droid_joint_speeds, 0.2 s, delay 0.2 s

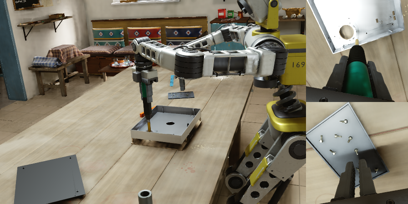R joints 80 73 -98 82 -89 74 20, 417 -475 43, -5 2 -100, -20 -98 -1, 9. L joints 97 31 -90 84 -84 94 -83, 500 141 207, 0 0 -100, -70 72 0, 31. Torso joints 369. Base. Camera 238 1359 647, 18 -92 -34, -98 -16 -7

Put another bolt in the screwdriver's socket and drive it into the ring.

[-0.01, 0.00, 0.00, -0.01, 0.00, -0.01, 0.00, 0.92, 0.00, 0.00, 0.00, 0.00, 0.00, 0.00, 0.00, 1.00, 0.000, 0.000, 0.000, 0.00]
